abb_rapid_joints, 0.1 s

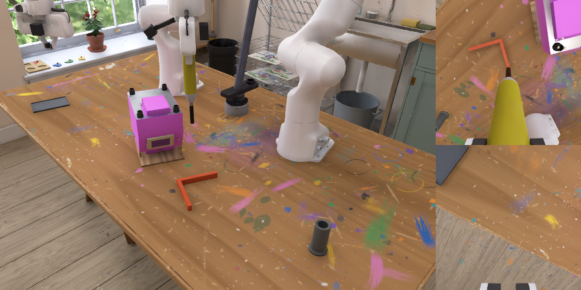R joints 46 -8 -45 126 -6 60 -26, 573 -361 328, 0 1 -100, -50 87 1, 12. L joints 17 -29 1 136 1 73 -21, 435 234 406, -1 0 -100, -63 -78 1, 33. Camera 1031 974 735, -58 -61 -54, -73 69 0
T_ROB_R: MoveAbsJ [46.1,-7.8,-44.9,125.6,-6.0,60.0,-25.5], vmax, fine, tool0;
T_ROB_R: g_MoveTo 11.6;
T_ROB_L: MoveAbsJ [17.2,-29.1,1.0,136.5,0.7,73.1,-21.3], vmax, fine, tool0;
T_ROB_L: g_MoveTo 33.5;

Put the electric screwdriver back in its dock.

T_ROB_L: MoveAbsJ [13.0,-30.1,-2.2,138.6,-1.4,71.7,-20.4], vmax, fine, tool0;
T_ROB_L: g_MoveTo 0.0;
